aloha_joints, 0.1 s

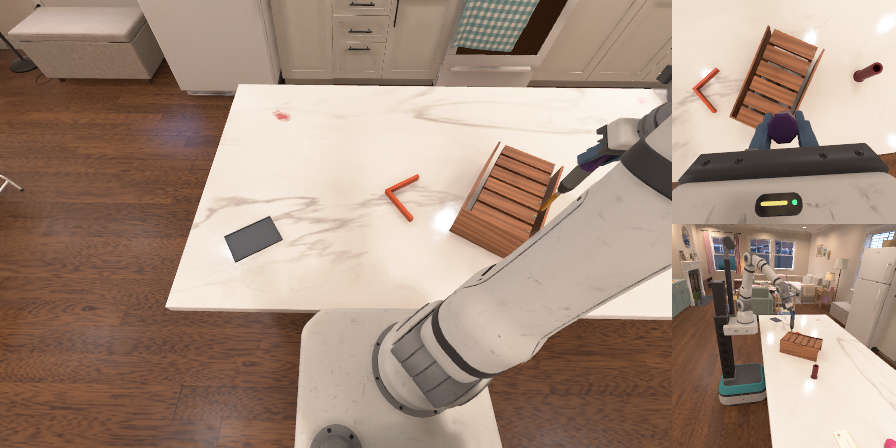R joints 54 12 110 25 44 -64, 422 -375 326, 40 -4 -91, -9 -100 0, 30. Torso joints 502. Base. Head 0 58. Camera -7 150 759, 53 0 -85, 0 -100 0
[0.935, 0.215, 1.915, 0.445, 0.773, -1.125, 0.27, 0.502, 0.000, 0.000, 0.000, 0.001, 1.010]

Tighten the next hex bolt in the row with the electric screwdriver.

[0.936, 0.216, 1.924, 0.451, 0.764, -1.133, 0.00, 0.502, 0.000, 0.000, 0.000, 0.001, 1.010]
